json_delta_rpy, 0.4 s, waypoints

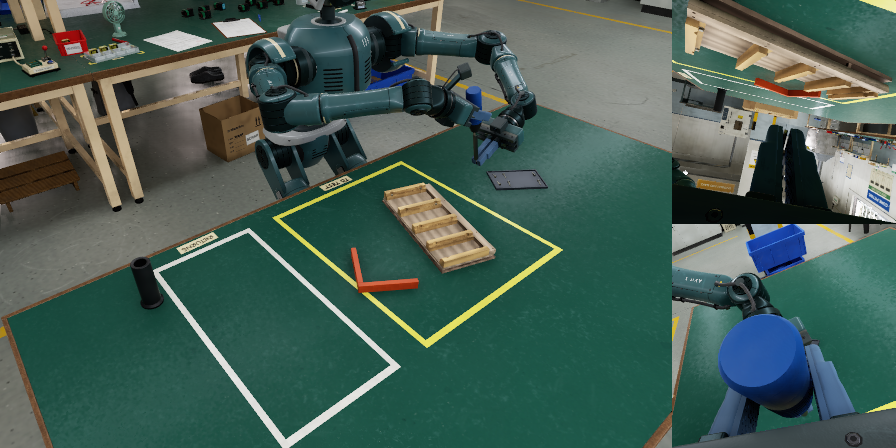R 565 31 1036, 12 92 -38, 98 -16 -7, 35. L 558 74 891, 8 -90 -43, 100 9 0, 5. Base. Camera 1223 -915 1535, -63 49 -60, 62 78 -1

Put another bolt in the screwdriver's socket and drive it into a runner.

{"right": {"position": {"x": -0.1, "y": 0.5, "z": 0.0}, "rotation": {"roll": 0.0, "pitch": -0.1, "yaw": -0.1}, "grip": 0.01}, "left": {"position": {"x": -0.5, "y": -0.8, "z": 1.2}, "rotation": {"roll": -0.2, "pitch": 0.0, "yaw": -0.1}, "grip": 0.13}, "base": {"forward": 0.0, "left": -0.1, "turn_left": 0.0}}
